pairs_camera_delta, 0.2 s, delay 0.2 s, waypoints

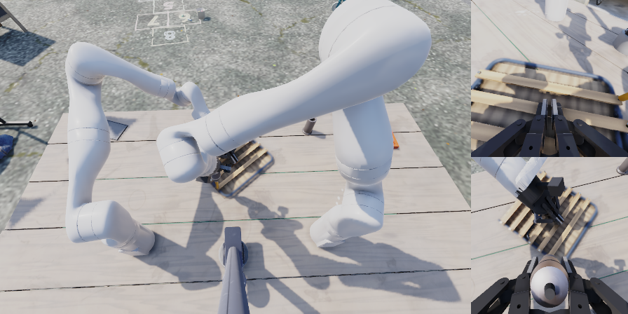R -71 30 693, 10 11 99, 97 19 -12, 38. L -13 3 893, 55 78 30, -62 62 -48, 6. Camera 811, 0 -52 -85

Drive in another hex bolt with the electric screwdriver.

R: position x=+0 y=-2 z=+3 rotation rx=-0.2 ry=+0.2 rz=-0.1 grip=-10 | L: position x=-1 y=+3 z=+5 rotation rx=+0.0 ry=+0.2 rz=-0.1 grip=+2
